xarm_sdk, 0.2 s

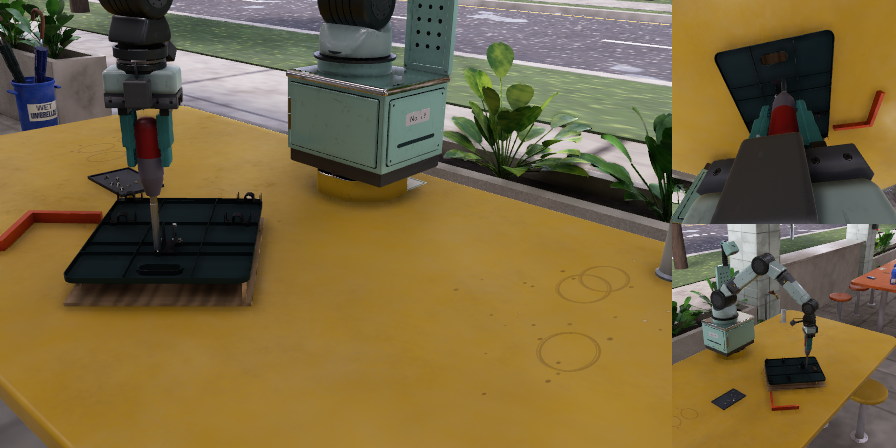R 538 60 195, 0 -1 -100, 71 -70 0, 35. Camera 1030 854 479, -69 -61 -39, -67 74 2
arm.set_servo_cartesian([538.4, 59.6, 194.9, 179.8, 0.5, 45.4])
arm.set_gripper_position(320)

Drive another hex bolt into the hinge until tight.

arm.set_servo_cartesian([538.3, 59.6, 191.9, 179.9, 0.3, 45.4])
arm.set_gripper_position(230)
